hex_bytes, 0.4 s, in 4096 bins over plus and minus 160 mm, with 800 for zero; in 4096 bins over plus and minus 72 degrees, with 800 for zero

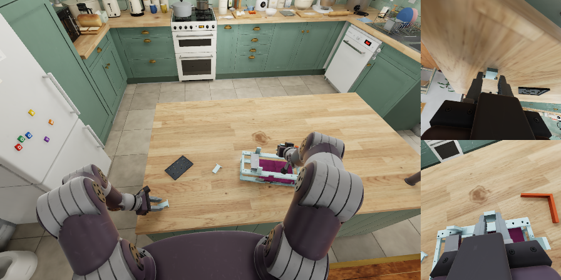R 383 762 588, 9 64 76, 99 0 -13, 22. L -258 908 340, 61 76 23, -35 0 94, 36. Base. Camera 934, 0 76 65, 100 0 0

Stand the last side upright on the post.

800800800800800800CA281B8018208008008009EC800800800
